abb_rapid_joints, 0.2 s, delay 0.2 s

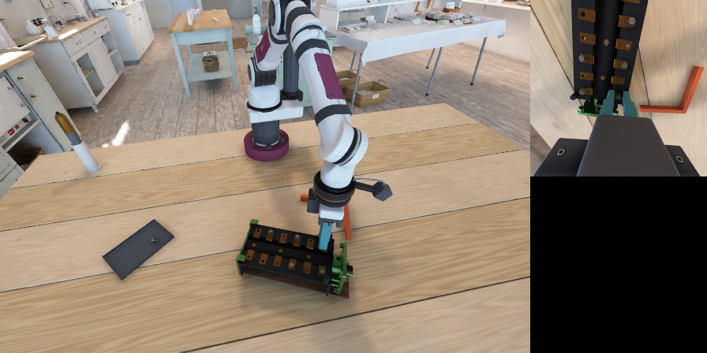R joints -5 48 77 -17 64 99, 487 38 89, 0 0 -100, -93 37 0, 15. Camera 762 -117 539, -74 10 -66, 17 98 -4
MoveAbsJ [-4.5,47.9,77.4,-17.5,63.9,98.6], vmax, fine, tool0;
g_MoveTo 15.2;

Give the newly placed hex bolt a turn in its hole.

MoveAbsJ [-4.5,48.4,76.2,-17.7,64.8,66.9], vmax, fine, tool0;
